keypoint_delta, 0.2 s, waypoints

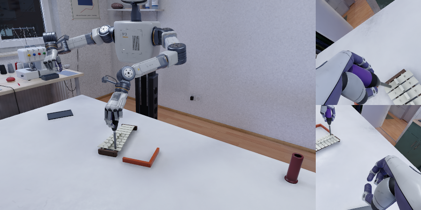R -558 325 1274, 31 95 -1, -2 0 -100, 0, tips 17 37 106, 19 58 108, 6 44 74, -10 40 66, -22 39 59. L -190 454 893, 1 100 -1, 36 1 93, 27, tips 15 -23 124, 24 -65 125, 7 -64 126, -10 -44 56, -22 -42 51. Base. Camera 617, 0 38 93, 100 -1 0

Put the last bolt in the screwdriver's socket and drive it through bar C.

R500501499500499504500500495t500500500i500499500m500500500r500500500l500500500 L500504500494500486505500515t502465486i498515494m500513495r500500500l500500501 B500500500
